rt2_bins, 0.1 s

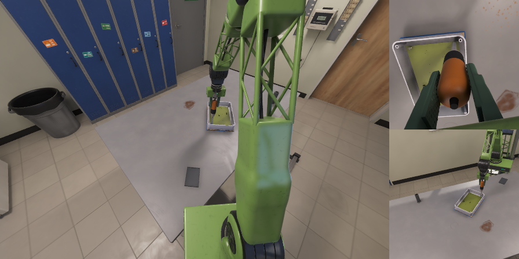R 750 7 204, 0 0 -100, -1 100 0, 36. Base. Head -4 46. Camera 20 189 745, 69 -5 -72, -7 -100 0

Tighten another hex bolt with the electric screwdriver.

0 128 128 130 128 128 128 255 128 128 128 128 128
